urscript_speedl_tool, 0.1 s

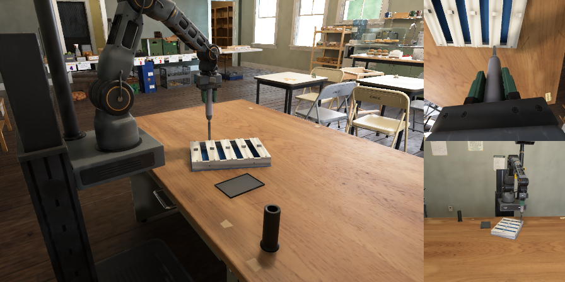R -18 282 1154, 0 100 1, -95 0 -32, 30. Base. Camera 514, -1 38 93, 100 2 0

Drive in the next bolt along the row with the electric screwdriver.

speedl(in_tool([0.000, 0.008, 0.016, 0.00, 0.00, 0.00]), a=5)
rq_move(252)
set_base([0.000, 0.000, 0.00])
